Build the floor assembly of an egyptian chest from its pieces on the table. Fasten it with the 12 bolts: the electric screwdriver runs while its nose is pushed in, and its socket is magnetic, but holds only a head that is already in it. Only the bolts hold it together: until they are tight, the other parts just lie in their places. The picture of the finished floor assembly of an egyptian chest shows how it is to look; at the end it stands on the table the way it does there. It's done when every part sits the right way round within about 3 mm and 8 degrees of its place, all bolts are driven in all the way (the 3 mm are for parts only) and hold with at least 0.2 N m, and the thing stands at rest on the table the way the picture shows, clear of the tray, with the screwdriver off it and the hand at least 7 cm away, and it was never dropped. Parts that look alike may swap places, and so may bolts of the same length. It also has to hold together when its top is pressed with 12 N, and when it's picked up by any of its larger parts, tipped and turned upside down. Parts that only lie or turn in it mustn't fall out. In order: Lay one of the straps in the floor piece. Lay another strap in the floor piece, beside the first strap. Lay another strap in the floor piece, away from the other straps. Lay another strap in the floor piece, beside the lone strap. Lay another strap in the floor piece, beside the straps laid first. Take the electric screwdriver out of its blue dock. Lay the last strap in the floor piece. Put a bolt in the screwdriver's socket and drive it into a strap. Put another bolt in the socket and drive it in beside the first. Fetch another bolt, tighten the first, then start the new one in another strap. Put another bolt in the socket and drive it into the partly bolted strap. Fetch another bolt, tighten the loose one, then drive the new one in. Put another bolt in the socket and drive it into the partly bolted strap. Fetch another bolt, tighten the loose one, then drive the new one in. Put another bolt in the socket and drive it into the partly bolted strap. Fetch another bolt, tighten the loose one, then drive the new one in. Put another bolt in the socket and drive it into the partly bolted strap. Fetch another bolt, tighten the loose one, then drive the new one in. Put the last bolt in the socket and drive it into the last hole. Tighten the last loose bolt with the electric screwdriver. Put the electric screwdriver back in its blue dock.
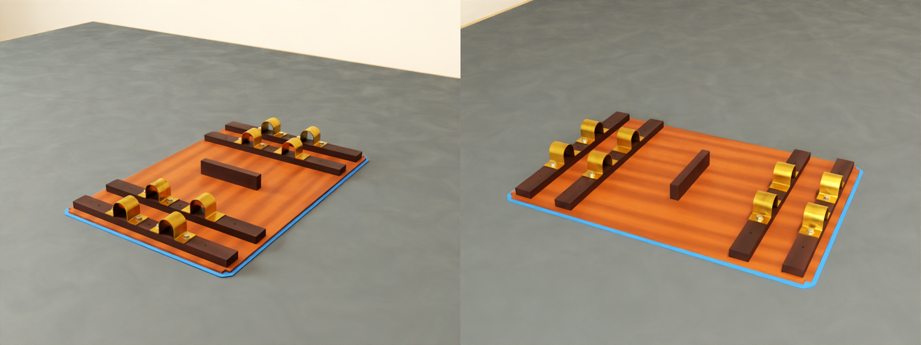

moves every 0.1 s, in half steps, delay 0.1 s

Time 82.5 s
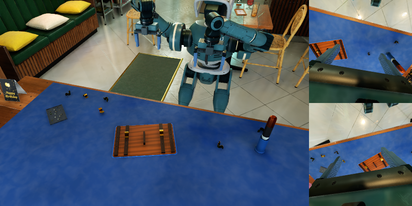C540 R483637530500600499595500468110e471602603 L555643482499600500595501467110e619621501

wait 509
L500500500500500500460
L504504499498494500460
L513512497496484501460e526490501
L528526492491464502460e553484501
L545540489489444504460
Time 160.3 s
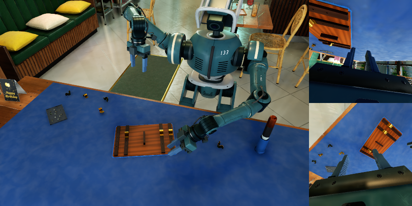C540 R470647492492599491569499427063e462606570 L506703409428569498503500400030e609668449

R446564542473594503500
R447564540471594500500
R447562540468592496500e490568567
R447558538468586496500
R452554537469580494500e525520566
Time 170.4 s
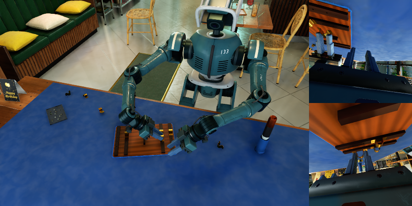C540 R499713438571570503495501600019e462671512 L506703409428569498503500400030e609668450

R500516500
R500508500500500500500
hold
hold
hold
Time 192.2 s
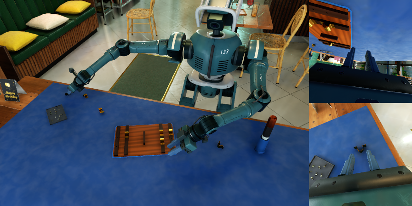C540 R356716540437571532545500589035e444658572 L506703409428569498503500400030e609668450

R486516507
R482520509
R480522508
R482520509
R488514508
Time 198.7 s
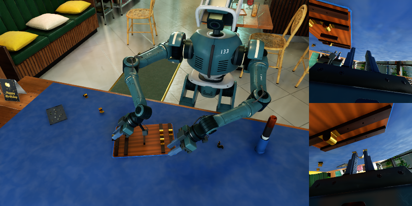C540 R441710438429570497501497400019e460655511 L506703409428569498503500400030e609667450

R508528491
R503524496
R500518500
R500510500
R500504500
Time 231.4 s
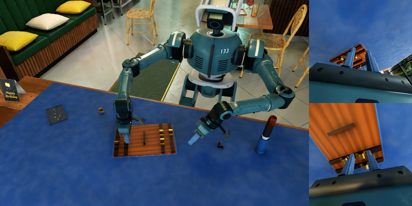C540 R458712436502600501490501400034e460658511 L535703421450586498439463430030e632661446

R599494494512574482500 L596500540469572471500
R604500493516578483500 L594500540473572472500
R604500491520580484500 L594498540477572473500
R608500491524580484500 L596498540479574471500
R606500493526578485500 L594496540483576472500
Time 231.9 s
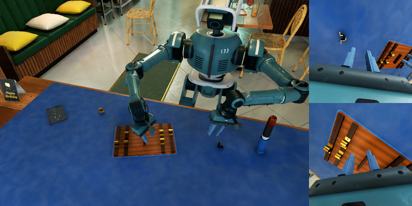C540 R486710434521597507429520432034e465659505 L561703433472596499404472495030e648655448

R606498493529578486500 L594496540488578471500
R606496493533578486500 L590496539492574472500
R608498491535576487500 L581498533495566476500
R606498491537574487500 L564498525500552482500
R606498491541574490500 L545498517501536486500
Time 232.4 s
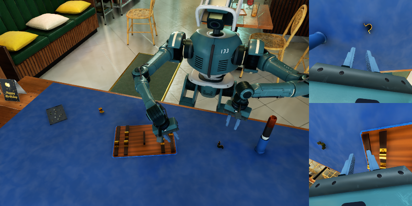C540 R516710432541590513409541505034e474663498 L585702442496600500419497559030e661652453

R604498491545572491500 L524498511502520492500
R606496493547570491500 L509500504501508496500
R606496493551568492500 L502500500
R604496493553566492500
R596500491550560494500
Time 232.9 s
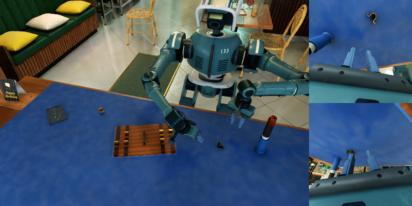C540 R545709430559579518440528575034e486666491 L590702444501600500428501569030e664651454

R581508494544548495500
R562516496533536497500
R537524497521522498500
R517524497511510498500
R506518499
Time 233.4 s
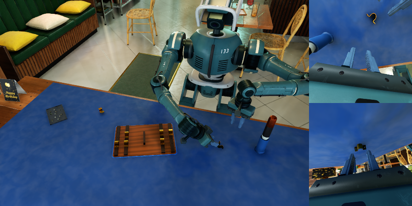C540 R563713428568570520471500596034e499671487 L590702444501600500428501569030e664651454

R502510500500500500500
hold
R498502500
hold
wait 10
R502502500
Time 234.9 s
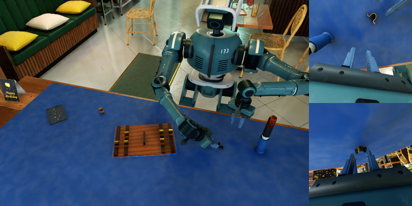C540 R563715428568570520471500596034e499671487 L590702444501600500428501569030e664651454

R505504503
R511510504
R515516505
R519520506
R521522506
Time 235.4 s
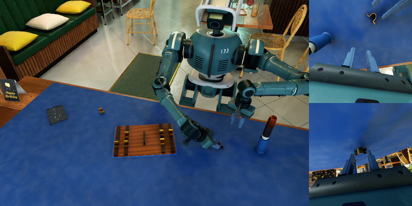C540 R565717429568570520471500596034e500673488 L590702444501600500428501569030e664651454

R520520504
R514514503
R508508502
hold
hold
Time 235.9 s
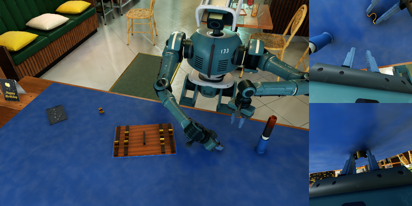C540 R569721430568570520471500596034e502675488 L590702444501600500428501569030e664651454

R500500500500500500482
hold
hold
hold
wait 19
R500496500
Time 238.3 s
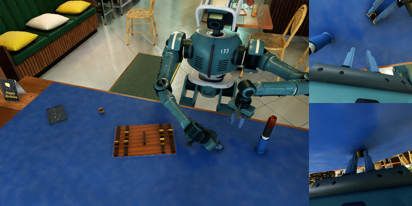C540 R569721430568570520471500596019e502675488 L590702444501600500428501569030e664651454

R498490500
R498478502500500502500
R498466502
R485464503500502512500
R467468503501502527500
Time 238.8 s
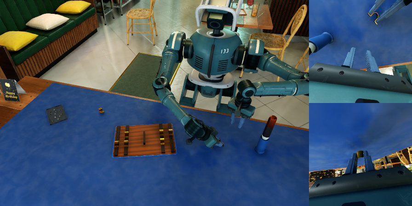C540 R568715431565573520472499596019e499671487 L590702444501600500428500569030e664651454

R445480507499502543500
R426494511499502557500
R411502514497504567500
R407502516493506572500e492428498
R403500513491506576500
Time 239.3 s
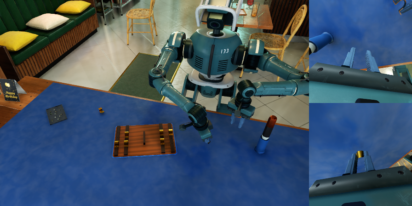C540 R551712433525596516478490597019e495658487 L590702444501600500428500569030e664651454

R403498513489506573500
R405496513487506573500
R405492513485506572500
R412492513484506568500
R420494512485504562500
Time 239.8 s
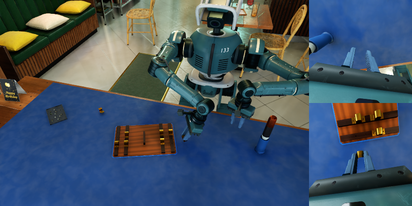C540 R525712437458591504491492599019e496643487 L590702444501600500428501569030e664650454

R439502510488502551500
R460512506491502535500
R477522501494500519500
R492528500
R500524500
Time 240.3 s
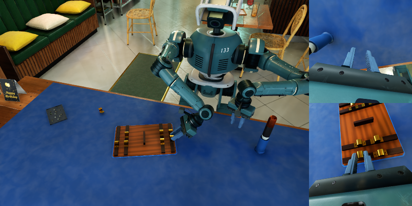C540 R513715439430571497495499600019e500642486 L590702444501600500428501569030e664650454

R500516500500500500500
R500508500
hold
hold
hold
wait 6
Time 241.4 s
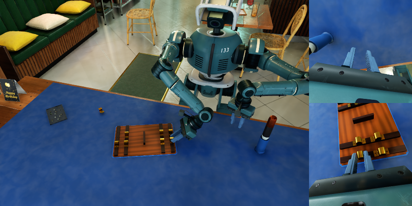C540 R513718439430571497495499600019e501644485 L590702444501600500428501569030e664650454

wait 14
R500502500
R500504500
R500506500
R500506500
R500504500
hold
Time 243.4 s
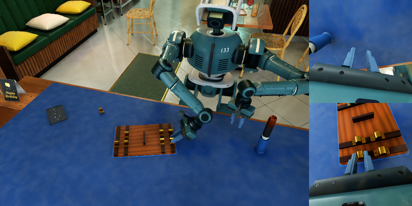C540 R513719439430571497495499600019e501645485 L590702444501600500428501569030e664650454

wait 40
R500502500500500500515 L500500500500500500524
R500502500500500500511 L500496492
L500492482
L500484461
R500498500 L502476441500498500500
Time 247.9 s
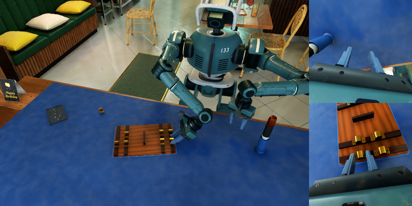C540 R513720439430571497495499600030e501645485 L590700441501600500428500569054e663650454

R500494500 L504470423
R500488500 L502466413500498500500
R498478502 L500464408
R495468505500500498500 L503464407498498500500
R489462516500500492500 L504464409498496500500
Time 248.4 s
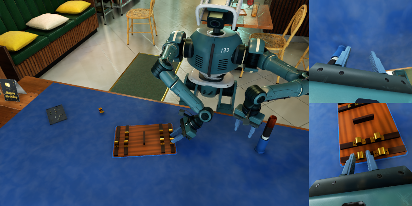C540 R513717439430571497495499600030e500644485 L590693421501600501427500568054e658647452

R478464528501500484500 L504462413
R462472545501500476500 L510462433
R449480559502500470500 L522460462498498500500
R443484568503500466500 L539458500
R442486574503502464500 L551458531498496500500
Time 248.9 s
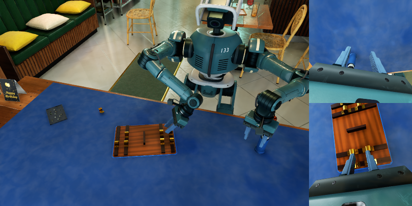C540 R504708448443582497494500600030e481635495 L593682402501600501425500566054e649642449

R444486574501502464500 L559456551
R444484572501500464500 L561456560500498500500e574472538
R442484572504500462500 L560458563
R442484572504500462500e431516629 L557462563502498500500e565478542
R446486566503500466500 L548472553e554480538
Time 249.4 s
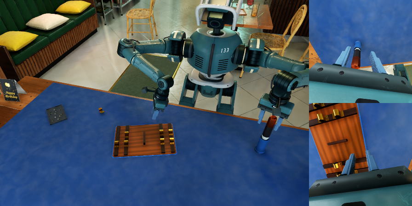C540 R488703468476597499494500600030e453635525 L609670415501600499424501565054e667637457

R453488558502500472500 L537486540502498500500
R467492542502500480500 L522498523
R480494527501500486500 L510504510
R491496513 L504504503
hold
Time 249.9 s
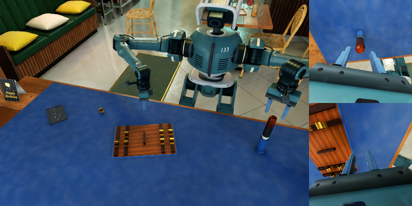C540 R477700482500600499493501600030e444640550 L617667424500600500423500564054e676635464

R498500500
hold
hold
hold
hold
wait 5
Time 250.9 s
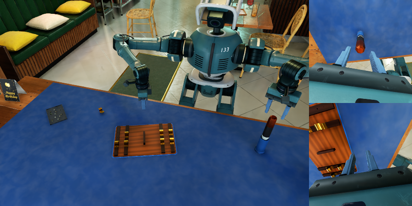C540 R476700482500600500494500600030e444640551 L617667424500600500423500564054e676636464

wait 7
L500502500
L500510500
L500520500
L502538498
L502554498
L500562500
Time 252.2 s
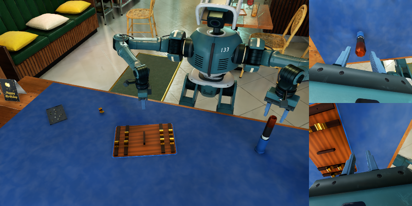C540 R476700482500600500494500600030e444640551 L618673424501600500423500564054e677637464

L500564500
L500556500
L502544500e505508505
L502530500
L500514500
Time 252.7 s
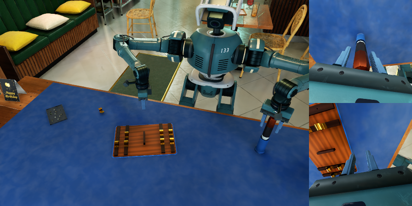C540 R476700483500600500494500600030e444641551 L618689424501600500423500564054e680643466

L500506500
hold
hold
L500500500500500500460
L500500500500500500460
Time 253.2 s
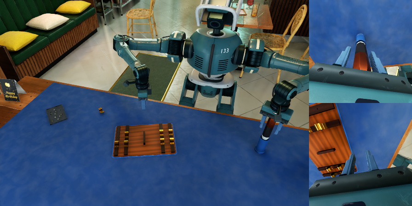C540 R476700482500600500494500600030e444641551 L618690424500600500423500564048e680643466

L500500500500500500460
L500500500500500500460
hold
hold
hold
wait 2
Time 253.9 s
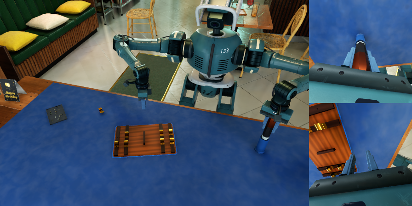C540 R476700483500600500494500600030e444641551 L618689424500600501423500564030e680643466

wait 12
L500496500
L500490498
L500476500
L500458500
L498444500
L498436500
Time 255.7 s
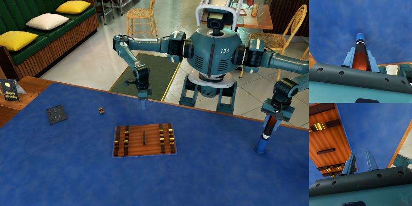C540 R477700482500600500494500600030e444641551 L618685424500600500423500564030e679642465

L498432500
L500430500
L502432502
L504438509e495472503
L509446518e504468511
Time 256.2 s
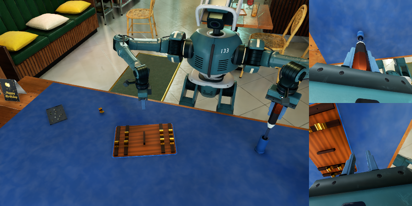C540 R476700482500600500494500600030e444641551 L618667424500600500423500564030e676636464

L517456526500498500500e514470519
L521470529
L516482524500498500500e516488520
L509490516
hold
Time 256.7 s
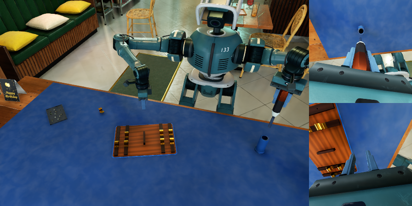C540 R477700482500600500494500600030e444640551 L622657431500600500422500563030e680629470

hold
hold
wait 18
B500499500
B500497500
B501494500
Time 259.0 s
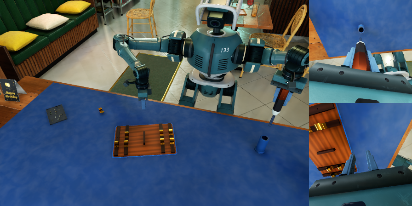C540 R476700483500600500494500600030e444640551 L622657431500600500422500563030e680629470

B501490500
B502487500
L500498502 B502485500
B502482500
B502479500
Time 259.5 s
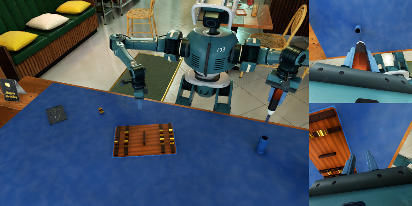C540 R471700484500600500494500600030e438640552 L616657432500600500422500563030e675630471

B503477500
B504475500
B504473500
B503471500
B504468500
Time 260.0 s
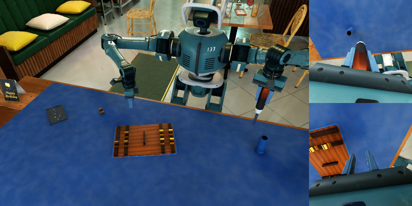C540 R458700486500600500494500600030e425640554 L604657435500600500422500563030e662630473

B504466500
B504465500
B504465500
B505463500
B505462500
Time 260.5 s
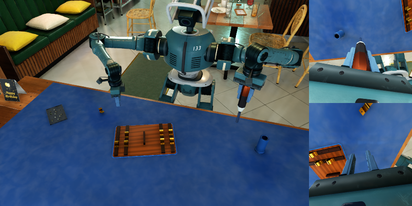C540 R437700490500600500494500600030e403640559 L583657439500600500422500563030e639630478

B505462500
B505462500
R502500500 B505461500
B505461500
B505462500
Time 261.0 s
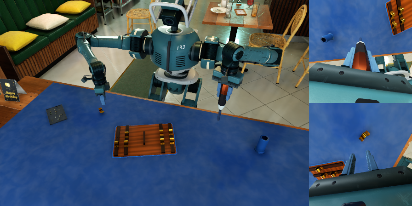C540 R418700494500600500494500600030e386640562 L564657443500600500422500563030e622630481

B505462500
B505463500
B504464499
B504465499
B504467500
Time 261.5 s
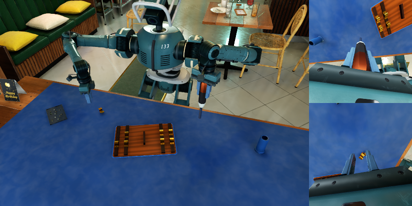C540 R396700499500600500494500600030e361640568 L541657447501600500422500563030e598630486

B504468501
B504470500
B504472500
B503474500
B503476500
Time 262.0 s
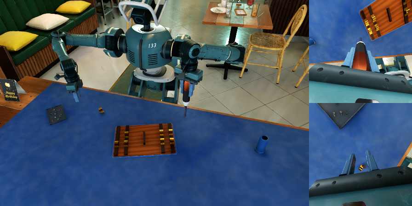C540 R381700502500600500494500600030e348640570 L526657451501600500422500563030e584630489

B503479500
B502482500
B502485500
B502487500
B501490500
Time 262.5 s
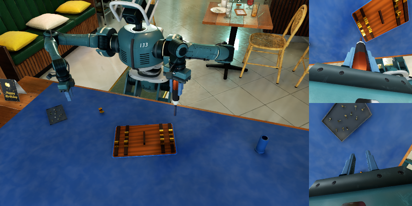C540 R369700504500600500494500600030e336640572 L515657453500600500422500563030e572630491

B501493500
hold
hold
hold
hold
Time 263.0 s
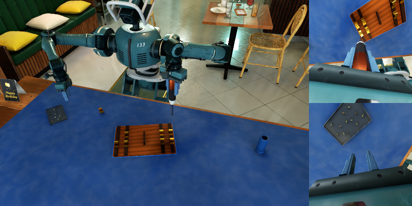C540 R366700504500600500494500600030e334640573 L512657453501600500422500563030e570630492

hold
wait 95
R502500500500500498525
R511502498505496495500
R526506493510490490500
R549510488518482481500
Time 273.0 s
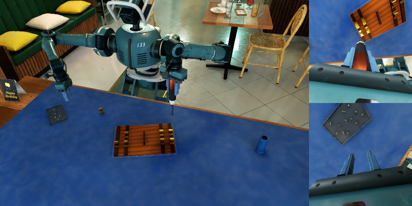C540 R368700504503600502491498600045e335640570 L512657453500600500422500563030e570630492

R569514483524476472500
R584516476530472463500
R593516474532468455500
R595516475528468451500
R591516476527472450500
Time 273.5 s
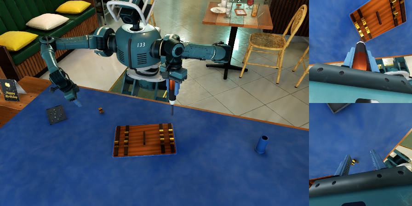C540 R387704499527592529466481592055e340642551 L512657453501600500422500563030e570630492

R580518478521478455500
R563524482515484466500
R539528490508490479500
R520528494504494489500e516518481
R506520499501498494500
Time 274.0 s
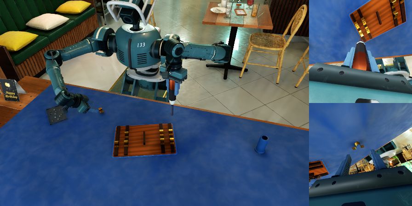C540 R406710493548571551442482580055e350654533 L512657453500600500422500563030e570630492

R502512500
R500506500
hold
hold
hold
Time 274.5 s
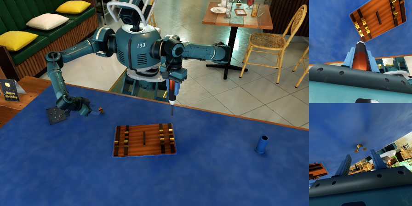C540 R407713493550569552441483579055e351655532 L512657453500600500422500563030e570630491

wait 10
R504504503
R507508507
R510514512
R513518515
R515522515
